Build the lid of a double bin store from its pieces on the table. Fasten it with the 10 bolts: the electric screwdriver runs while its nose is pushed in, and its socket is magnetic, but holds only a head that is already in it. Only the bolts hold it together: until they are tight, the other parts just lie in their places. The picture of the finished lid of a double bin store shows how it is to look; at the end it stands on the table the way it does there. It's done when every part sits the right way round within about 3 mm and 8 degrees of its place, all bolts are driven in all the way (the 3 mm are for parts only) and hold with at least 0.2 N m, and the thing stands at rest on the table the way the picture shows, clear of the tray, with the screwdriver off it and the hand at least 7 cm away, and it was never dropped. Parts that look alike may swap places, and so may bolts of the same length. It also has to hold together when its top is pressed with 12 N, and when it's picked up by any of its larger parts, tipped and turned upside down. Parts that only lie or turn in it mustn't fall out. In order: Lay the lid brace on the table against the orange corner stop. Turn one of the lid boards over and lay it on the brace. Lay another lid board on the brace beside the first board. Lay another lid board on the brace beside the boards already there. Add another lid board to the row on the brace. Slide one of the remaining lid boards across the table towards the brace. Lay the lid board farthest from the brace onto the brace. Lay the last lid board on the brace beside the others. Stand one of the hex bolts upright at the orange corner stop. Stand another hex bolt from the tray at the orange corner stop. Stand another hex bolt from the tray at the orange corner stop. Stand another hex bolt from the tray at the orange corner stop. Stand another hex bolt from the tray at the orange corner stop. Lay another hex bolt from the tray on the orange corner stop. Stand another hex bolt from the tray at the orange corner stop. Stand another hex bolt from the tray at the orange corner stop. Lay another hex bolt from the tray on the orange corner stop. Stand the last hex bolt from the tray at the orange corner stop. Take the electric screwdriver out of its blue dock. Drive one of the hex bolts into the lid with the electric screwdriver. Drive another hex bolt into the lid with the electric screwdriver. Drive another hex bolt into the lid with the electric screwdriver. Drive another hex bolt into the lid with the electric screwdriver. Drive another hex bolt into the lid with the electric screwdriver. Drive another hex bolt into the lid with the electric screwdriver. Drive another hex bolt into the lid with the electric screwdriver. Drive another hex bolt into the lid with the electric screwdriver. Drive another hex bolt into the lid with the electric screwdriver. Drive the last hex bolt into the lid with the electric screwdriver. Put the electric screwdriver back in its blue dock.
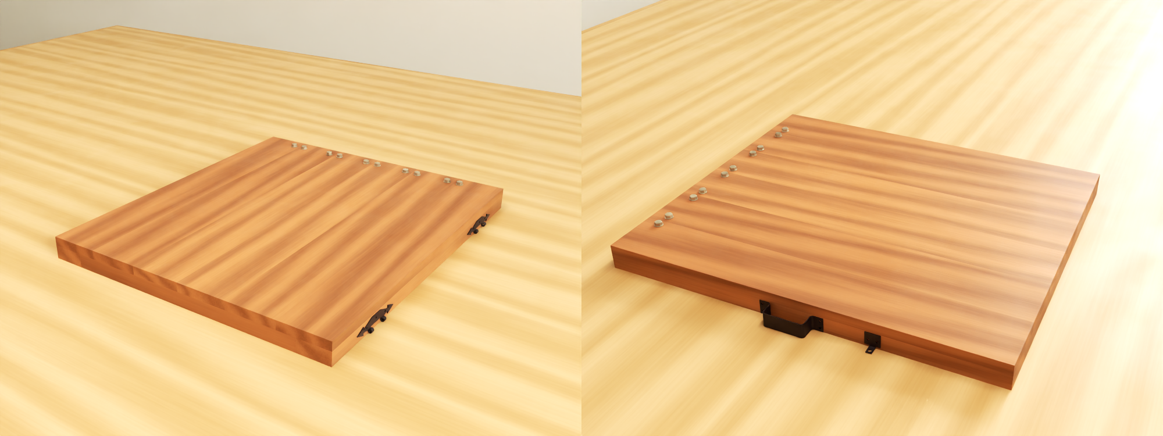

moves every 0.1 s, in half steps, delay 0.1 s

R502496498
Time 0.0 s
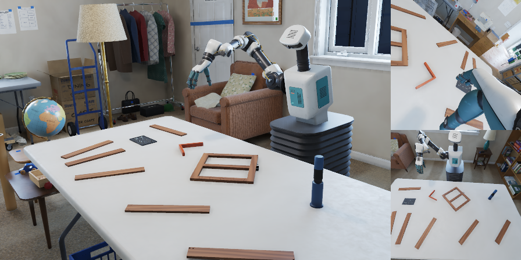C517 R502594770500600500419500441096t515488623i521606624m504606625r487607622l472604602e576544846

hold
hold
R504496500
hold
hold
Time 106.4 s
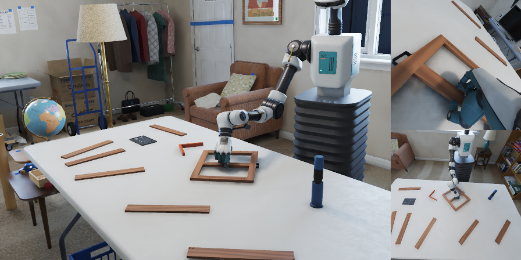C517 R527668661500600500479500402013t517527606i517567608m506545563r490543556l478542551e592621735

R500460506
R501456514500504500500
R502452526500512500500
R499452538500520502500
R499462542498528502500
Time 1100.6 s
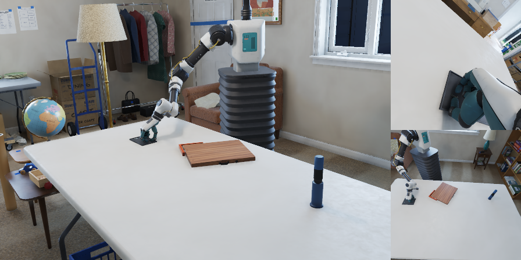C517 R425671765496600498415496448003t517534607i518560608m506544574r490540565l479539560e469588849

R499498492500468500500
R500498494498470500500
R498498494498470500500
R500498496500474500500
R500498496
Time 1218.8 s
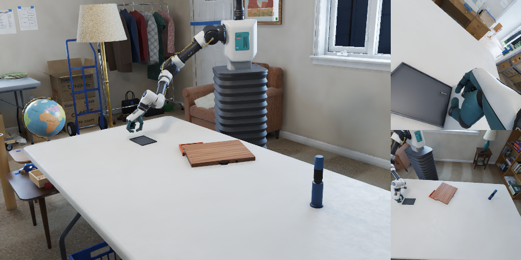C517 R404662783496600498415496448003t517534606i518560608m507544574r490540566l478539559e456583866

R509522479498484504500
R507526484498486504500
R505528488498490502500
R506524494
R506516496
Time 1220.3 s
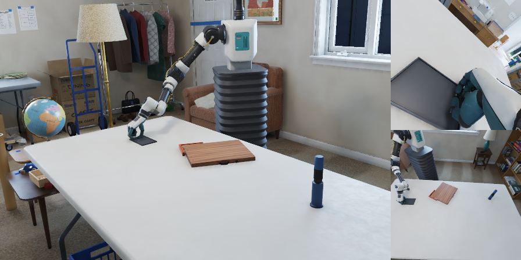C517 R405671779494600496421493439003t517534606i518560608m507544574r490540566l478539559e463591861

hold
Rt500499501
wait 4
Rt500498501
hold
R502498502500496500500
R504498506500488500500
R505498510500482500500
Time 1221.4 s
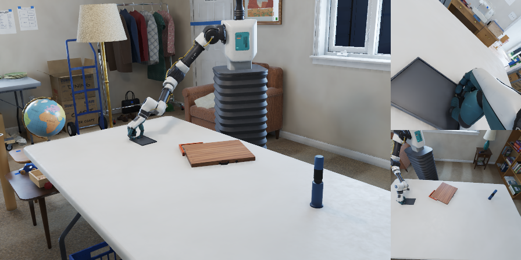C517 R405671779494600496422493437003t518534606i518560608m507544574r490540566l478539559e463591861

R503498512500482502500
R501498510498484502500
R499498508498486500500
R497498508500488500500
R498498506t499498502
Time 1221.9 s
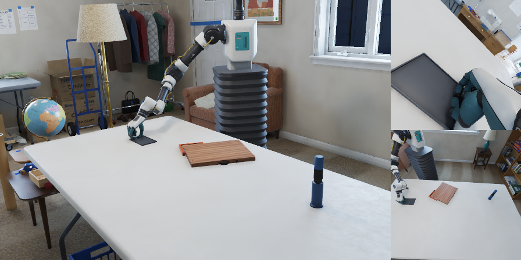C517 R405671781495600494432492427003t518534606i518560608m507544574r490540566l478539559e461589864

hold
hold
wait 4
Rt499500500i500499500
Rt500503499i501497499m500500499r500500499l501500499
R502498500t500505498i501495498m500500497r500500497l501500497
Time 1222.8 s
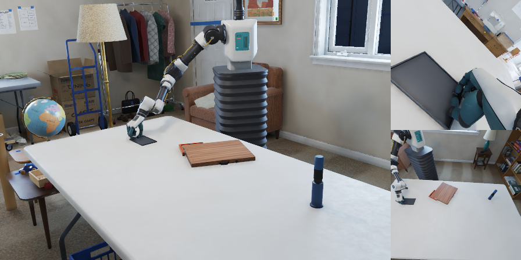C517 R405671781495600495434493426002t518535606i518559607m507544574r490540566l479539559e460588865

R502496500t501506497i501495497
Rt500503499i500497499m500500497r500500497
Rt500503499i500498499m500500497r500500497l500500498
Ri500498500m500500497l500500498
Rt500502500i500498500m500500497r500500497l500501498
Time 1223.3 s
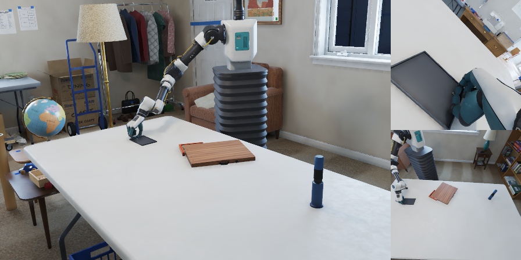C517 R405671781495600495433493426000t518540604i519554605m507544569r490540561l479539555e460588865

R502498500m500500497r500501497l500501498
Rt500501501i500499501m500500497l500501498
Rm500500499
Rr500501500
Rt500501500i500498499l500500501
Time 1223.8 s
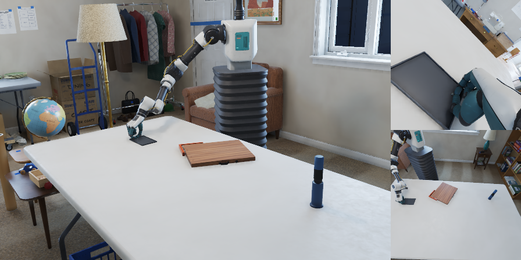C517 R405671781495600495434492426000t518541605i519554607m507544566r490541558l479541553e460588864

Rm500500501
Rr500500501
hold
hold
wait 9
R504496500
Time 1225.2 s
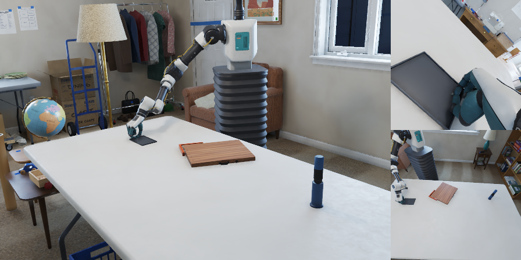C517 R405671781495600495434492426000t518541605i519554606m507544566r490542560l478541554e460588864

R504494500
R502488500
R502482500t500502500i500498500
R504478500t500502499
R504476502t500503499i500497499m500500499r500500499l500500499
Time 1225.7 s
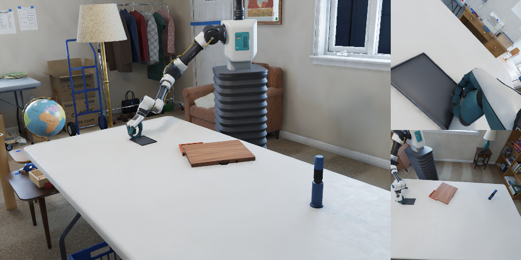C517 R405669781495600495433492426000t518541605i519553607m507544566r490542560l478541554e459586866

R502498500t501504498i501496498r500501498
Rt501505498m500501498l500501498
Ri501496498m500501498r500501498
Rr499501498
Ri501496498m500500498l500500499
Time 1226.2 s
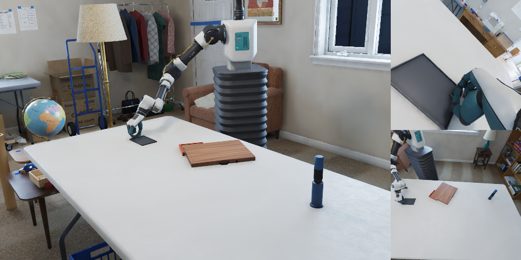C517 R404669781495600495433492426000t518542605i520553607m507545564r490543557l478542552e459587866

hold
Rr500500499
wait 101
R504494500t500502499i499497499m500500502r500500501l501500501
R504492500t500497500i499502500m499499506r500499504l501500503
R504490502500504500500t500493501i499507501m499499509r500498508l500499505
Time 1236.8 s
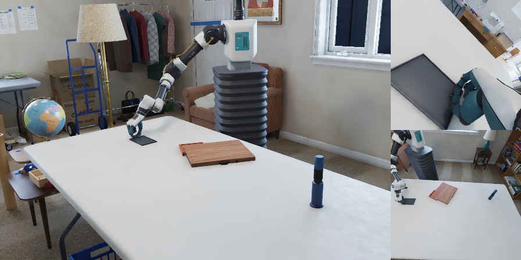C517 R405669781495600495433492426000t518541605i519552607m507544564r490543556l478541551e459586866

R506492504500506500500t500493501i499507501m499499509r500498505l501498507
R506494504500506500500
R506496502m500500502r500500502
R504496500m500500501r500500502
Rr500500502l500500501
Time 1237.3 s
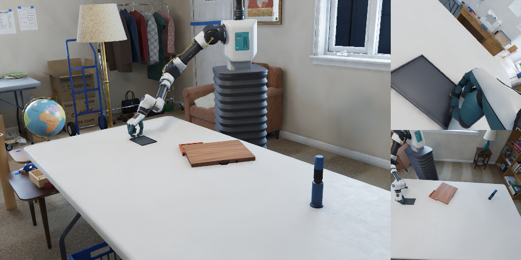C517 R405668782495600495431492428002t518534606i518560608m506543573r490541563l479539559e458586867

Rr500500502
hold
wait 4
R502502500
R502510500
R504516500
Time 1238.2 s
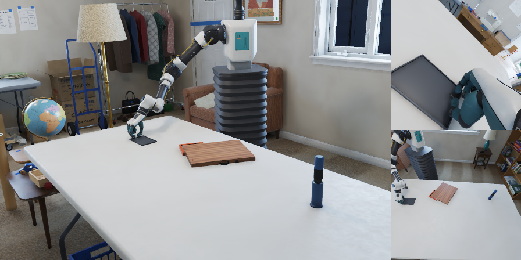C517 R405669782495600495431493428002t518534607i518560608m506543574r490541566l479539560e459587866

R504514500
hold
R502500500
hold
hold
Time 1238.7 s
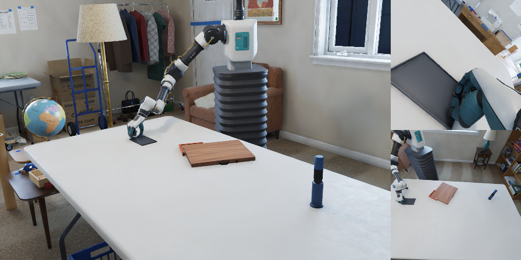C517 R405671781495600495431492428002t518534606i518560608m506543574r490541566l479539560e461589865

hold
Rt500499501
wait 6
Rt500501500i500498499
Rt500503499i500496498m500501499r500500499l500500499
R502498502t501505498i501495498m500500497r500500497l500500497
Rt501505498i501495498l501500497
Rt501504498m500500497r500500497
Rt500503499i500497499m500500497r500500497l501501498
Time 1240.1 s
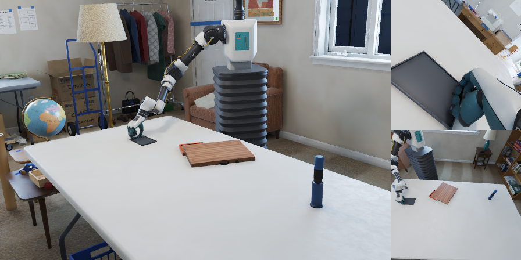C517 R405671782495600495431493428000t518539604i519554606m506543571r490540563l479539557e461589865

R504496500m500500497l500500498
Rt500503500i501497499m500500497r500500497l500500498
R504498500i501496499m500500497r500501497l500500498
Rt500504499m500500497l500501498
Rt500503499i500497499m500500497r500501497l500501498
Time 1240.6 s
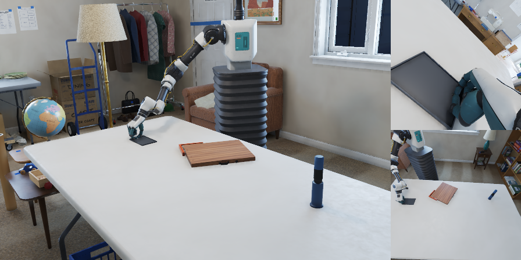C517 R405671782495600495431492428000t518540605i520554607m506543566r490541559l479540554e461589865

R502498500t500502499i500498499m500501498r500501498l500501498
Rt500503498i500497498
Rt501504498i501496498m500501499r500501499l500501499
Rm500501499
Rt500503500i500497499
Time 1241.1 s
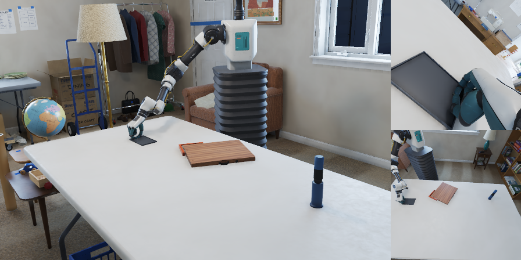C517 R405671781495600495431492428000t518540604i520553607m506544563r490542556l478542551e461589865

Rt500502500i500498499m500500501r500500501l500500501
Rm500499503r500500502l501499502
hold
Rr500500502
Rm500500501
Rm500500501l500500501
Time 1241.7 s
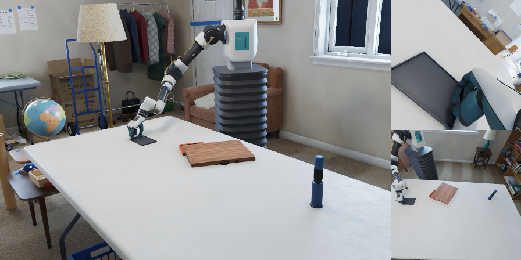C517 R405671781495600495431492428000t518540605i519554607m506544566r490542559l479541554e461589865

hold
hold
Rr500499500
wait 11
Rt501502500
hold
hold
hold
Rt501502499i500497498
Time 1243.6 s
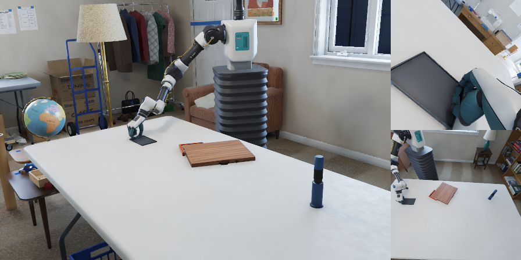C517 R405671781495600495431492428000t518541605i519554607m506544567r490541559l479541554e461589865

Rt501503499i501496498m500501499r499501499l500500499
Rt501504498i501495498r499501498l500500498
Rm500501498l500501498
Rm500500498r500501498l500501498
Rm500500498r500501498
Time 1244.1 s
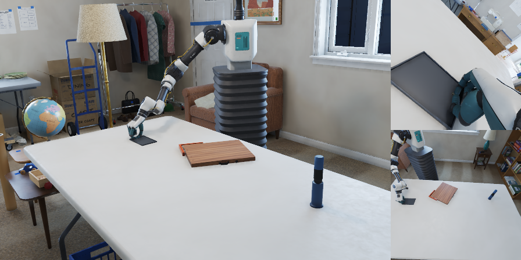C517 R405671781495600495431492428000t518540605i519553607m506545564r490543557l478542552e461589865

hold
hold
Rm500500499
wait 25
Ri501495497
hold
hold
hold
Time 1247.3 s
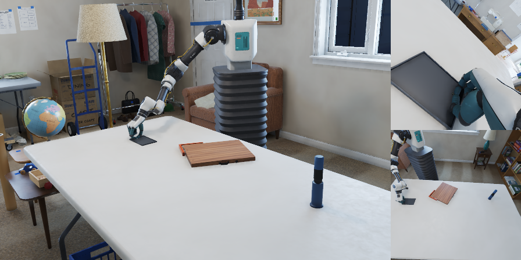C517 R405671781495600495431492428000t518540605i520553607m506545563r490543556l478542551e461589865

hold
hold
hold
hold
hold
hold
hold
hold
hold
hold
Rt501504498
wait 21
R504494500
R504490500
R502486500
R502482500t501504498
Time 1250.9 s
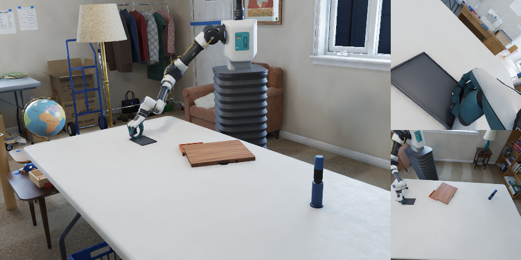C517 R405670781495600495431493428000t519540605i520553607m506545563r490543556l478542551e460588865

R502476500
R504472500
R510466495
R521462487
R536460474502504500500
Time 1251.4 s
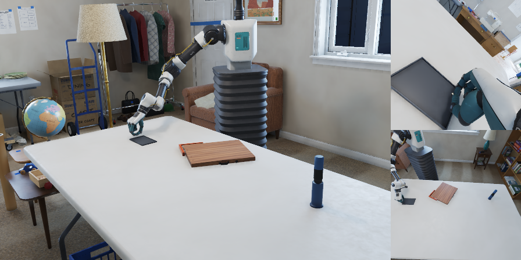C517 R407664780495600495431492428000t519540605i520553607m506545563r490543556l478542551e456583868

R552460463502508498500
R569464451502514498500
R579470445500518500500
R586478442500522500500
R586484442502524498500
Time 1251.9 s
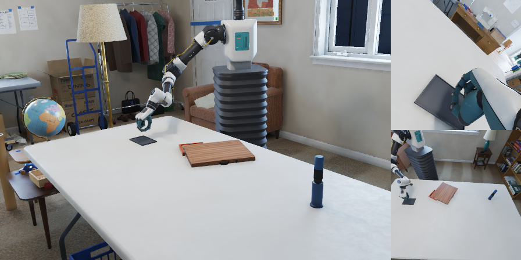C517 R423656769495600496422493438000t519540605i520553607m506545563r490543556l478542551e461589864

R584490442502524498500
R584494440502524500500
R586496438502524500500
R586496438502524498500
R584498440500524498500
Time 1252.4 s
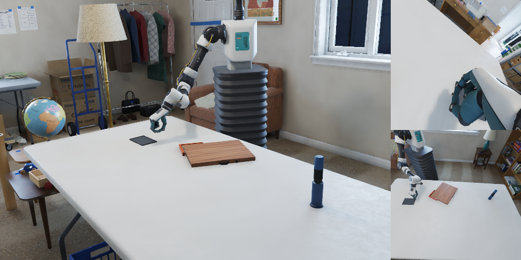C517 R445655754496600498411495456000t519540605i520553607m506545563r490543556l478542551e484604846

R580500443500524500500
R575502447500524500500
R569504449500522500500
R563506456500518500500
R559508460500514500500
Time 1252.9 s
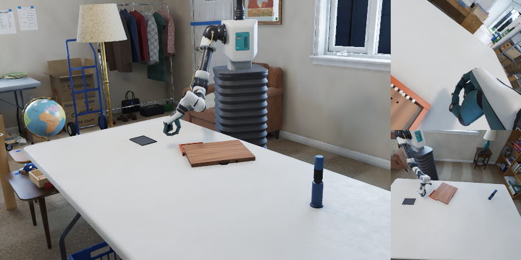C517 R463657741496600499404496474000t519540605i520553607m506545563r490543556l478542551e504605828

R552510467500512500500
R542510471500510500500
R535510478500506500500
R525510486500504500500
R518510493
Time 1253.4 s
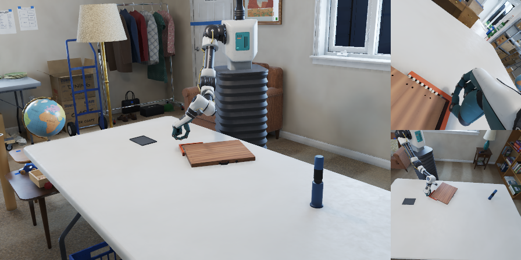C517 R473661734496600500402496481000t519540605i520553607m506545563r490543556l478542551e513601818

R508506497
R504502500
hold
hold
hold
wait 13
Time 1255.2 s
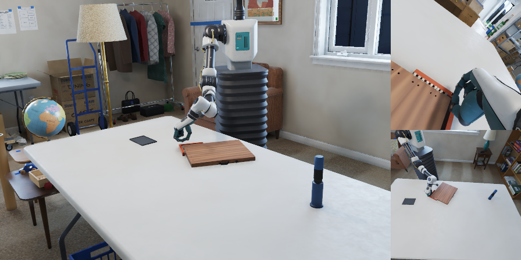C517 R474662733496600500402496481000t519540605i520553607m506545563r490543556l478542551e514601817

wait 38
R502498502i500496498
R500506502
R498512502i500497498
R498516504
R498514504t500503498
R500510502t500503499
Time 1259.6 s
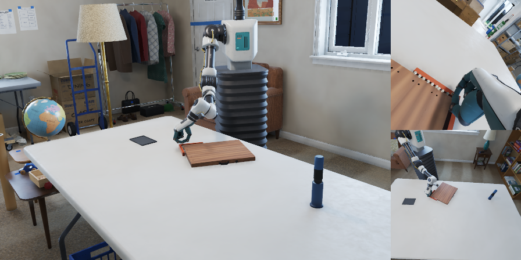C517 R473665733496600500402496481000t519540605i519553607m506545563r490543556l478542551e514600816

R502506502
R502502502
hold
hold
hold
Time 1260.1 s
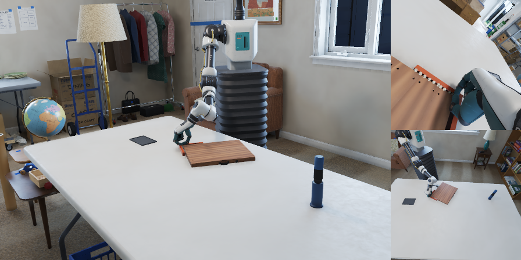C517 R473667733496600500402496481000t519541605i519553607m506545563r490543556l478542551e514600816

hold
hold
hold
hold
hold
R500496502
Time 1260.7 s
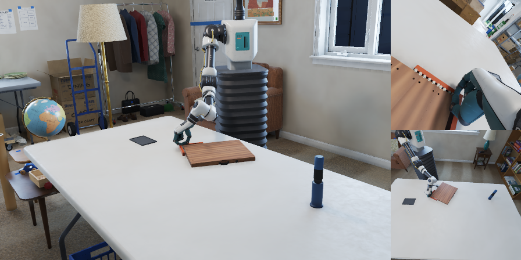C517 R473667733496600500402496481000t519541605i519553607m506545563r490543556l478542551e514600816

hold
hold
hold
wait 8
Rt499503498
Rt499501499i500499499
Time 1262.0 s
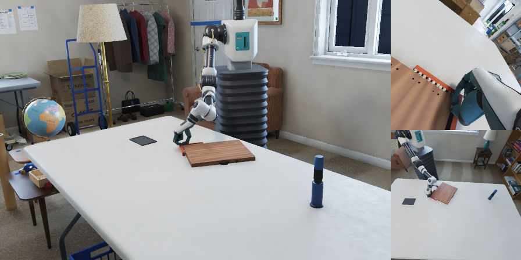C517 R473667733496600500402496481000t519541605i519553607m506545563r490543556l478542551e514600816

Rt501500500i500499500
Rt501498500i500502500
hold
R502496502t500499500
R506498502t499499501i500502501m500499505r500498503l501498502
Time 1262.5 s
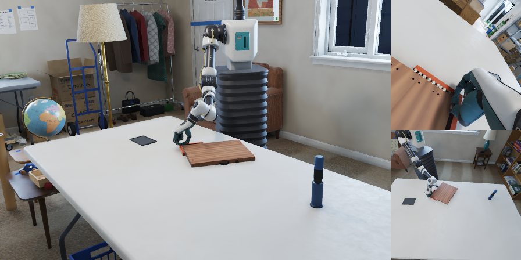C517 R473667733496600500402496481000t520539605i519555607m506545563r490543556l478542551e514600816

Rm500498507r500497504l500499503
R506498502t498499501m500498508r500499505l501498506
R500496500m500500506r500500503
R494496498i499500500m500501504r500500502l501499504
R490496501m500501502r500500502l500500502
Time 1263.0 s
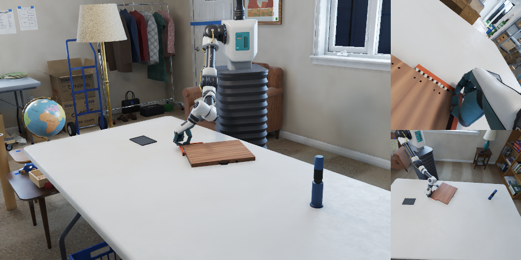C517 R474667733496600500402496481000t518538606i519556608m506543572r490541561l479539557e514600815

Rt500499500r500500502
R498498502m500500501r500500502l500500501
Rr500500502
hold
Ri500501500
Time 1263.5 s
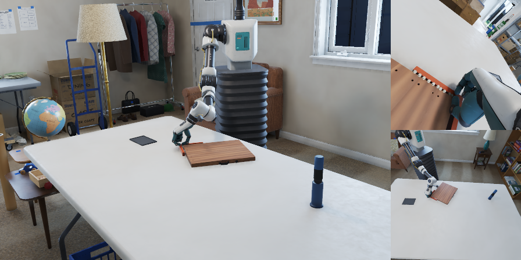C517 R472667733496600500402496481000t517537606i519557607m506543573r490541565l478539559e514599815

hold
hold
hold
Ri500500501
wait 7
Ri499500500
hold
hold
hold
Ri499500501
hold
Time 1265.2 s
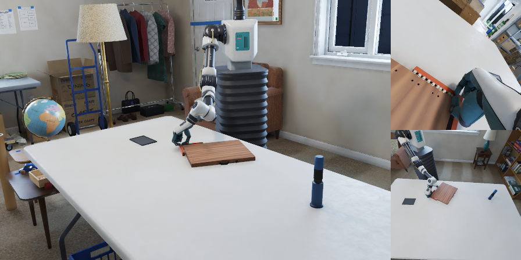C517 R472667733496600500402496481000t517537606i518556608m506543573r490541565l479539559e514599815

hold
hold
hold
hold
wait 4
Ri499501500
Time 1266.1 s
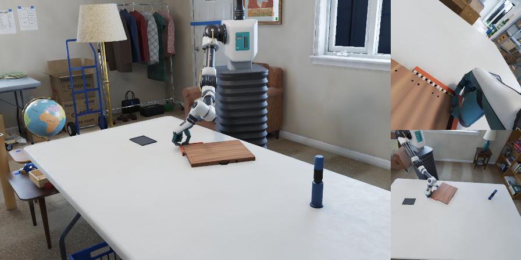C517 R472667733496600500402496481000t517537606i518557608m506543573r490541565l479539559e514599815

hold
hold
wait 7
Rt500500501
Ri499500501
hold
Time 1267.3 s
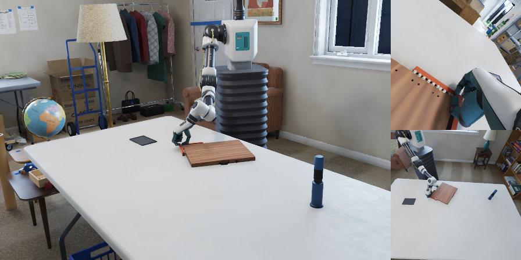C517 R472667733496600500402496481000t517538607i518557608m506543573r490541565l479539559e514599815

hold
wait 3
Rt501500500
hold
hold
hold
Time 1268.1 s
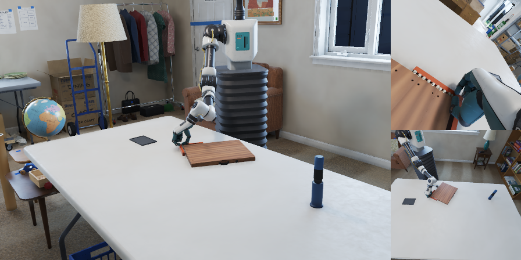C517 R472667733496600500402496481000t518538607i518557608m506543573r490541565l479539559e514599815

hold
hold
Rt500500499
hold
hold
